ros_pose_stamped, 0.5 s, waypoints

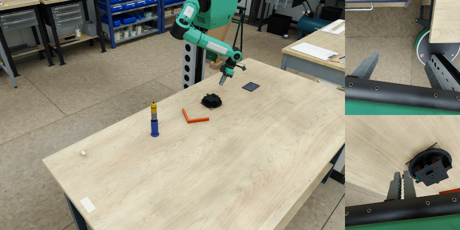R 479 -401 106, -19 -25 -95, 80 -61 0, 6. L 337 474 407, 0 0 -100, -19 -98 0, 92. Base. Camera 1376 -1686 960, -59 56 -59, 69 73 0
right_pose: {position: {x: 0.4795, y: -0.4015, z: 0.1064}, orientation: {x: 0.885, y: 0.438, z: -0.143, w: 0.069}}
right_gripper: {position: 0.0061}
left_pose: {position: {x: 0.3367, y: 0.4744, z: 0.4068}, orientation: {x: 0.995, y: -0.096, z: 0.000, w: 0.002}}
left_gripper: {position: 0.0924}
base: {forward: 0.0000, left: 0.0000, turn_left: 0.000}

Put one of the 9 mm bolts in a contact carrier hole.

right_pose: {position: {x: 0.4737, y: -0.4148, z: 0.1026}, orientation: {x: 0.886, y: 0.424, z: -0.170, w: 0.080}}
right_gripper: {position: 0.0001}
left_pose: {position: {x: 0.3367, y: 0.4746, z: 0.4068}, orientation: {x: 0.995, y: -0.096, z: 0.000, w: 0.002}}
